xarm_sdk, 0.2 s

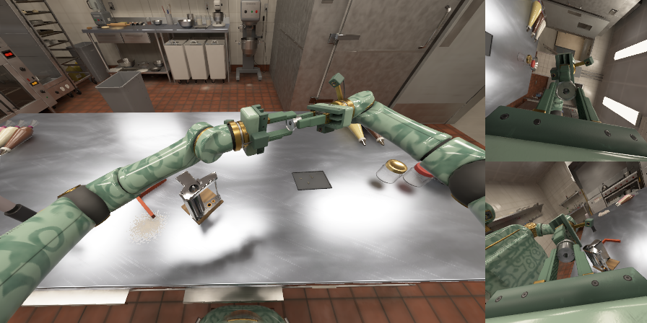R 520 -140 350, -36 93 0, 88 33 -34, 29. L 511 -115 350, 35 -94 0, 1 1 100, 38. Base. Head 0 46. Camera 160 0 580, 69 0 -72, 0 -100 0
right.set_servo_cartesian([519.9, -140.2, 349.8, -90.7, -70.1, 21.5])
right.set_gripper_position(224)
left.set_servo_cartesian([511.2, -115.5, 350.3, 89.7, 0.8, 20.4])
left.set_gripper_position(293)
base.move(0.0, 0.0, 0.0)
head.move(0.0, 46.2)

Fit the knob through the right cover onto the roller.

right.set_servo_cartesian([519.6, -140.3, 350.2, -90.3, -70.1, 21.1])
right.set_gripper_position(324)
left.set_servo_cartesian([511.0, -115.5, 349.9, 89.8, 0.8, 20.4])
left.set_gripper_position(0)
head.move(-0.1, 46.3)
